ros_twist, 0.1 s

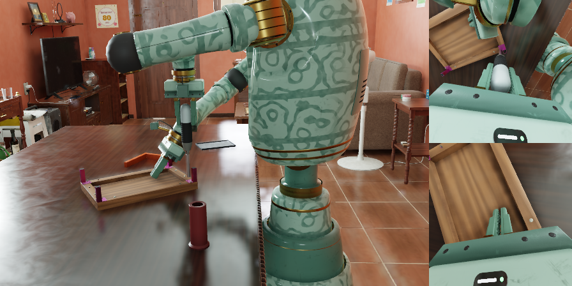R 462 63 26, 45 38 -81, 63 -77 -1, 4. L 325 98 216, 1 -2 -100, -95 -30 0, 32. Base. Camera -227 1250 483, 36 -90 -26, -93 -37 -3

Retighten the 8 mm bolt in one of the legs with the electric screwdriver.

right_twist: {linear: {x: 0.000, y: 0.000, z: 0.000}, angular: {x: 0.00, y: 0.00, z: 0.00}}
right_gripper: {position: 0.007}
left_twist: {linear: {x: 0.000, y: 0.000, z: 0.000}, angular: {x: 0.00, y: 0.00, z: 0.00}}
left_gripper: {position: 0.023}
cmd_vel: {linear: {x: 0.000, y: 0.000}, angular: {z: 0.00}}
